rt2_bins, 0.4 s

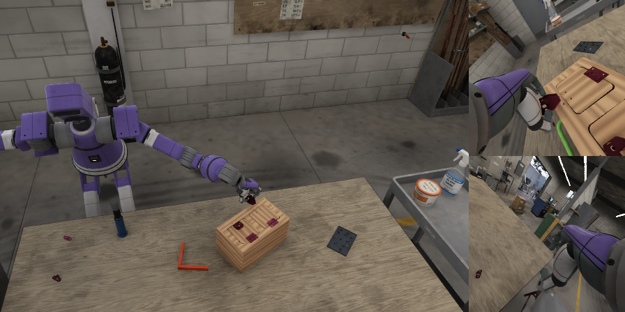R 491 -370 362, 31 15 -94, 85 40 34, 30, tips 16 16 107, 16 78 108, 6 43 75, -10 40 66. L 439 677 191, 5 2 -100, 32 -95 0, 22, tips 16 -21 107, 17 -72 108, 6 -45 64, -10 -42 58. Base. Camera 1487 290 1386, -74 21 -64, 25 97 3

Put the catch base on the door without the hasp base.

0 128 128 128 128 128 128 175 128 128 128 128 128 128 128 128 128 128 128 128 135 133 124 130 123 129 236 128 128 128 128 128 128 128 128 128 128 128 128 128 128 128
